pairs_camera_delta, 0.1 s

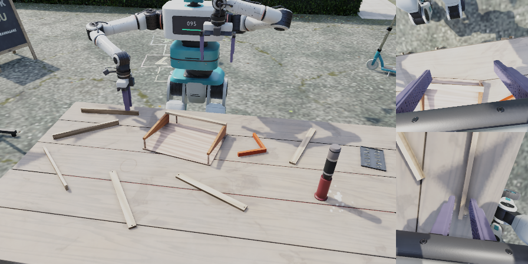R -360 -133 1664, 0 83 56, 8 -56 82, 30. L 90 -352 1539, 0 83 56, 99 9 -13, 128. Base. Camera 875, 0 -83 -56

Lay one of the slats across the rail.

R: position x=-2 y=+2 z=+2 rotation rx=+0.0 ry=+1.0 rz=+0.7 | L: position x=+0 y=+0 z=+0
